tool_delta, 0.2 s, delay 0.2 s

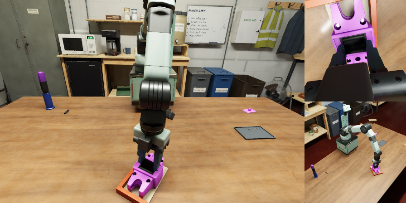R 0 359 350, -4 100 2, -88 -5 48, 43. Camera 1187, 1 41 91, 100 -3 0

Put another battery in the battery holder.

R500498503501500500492
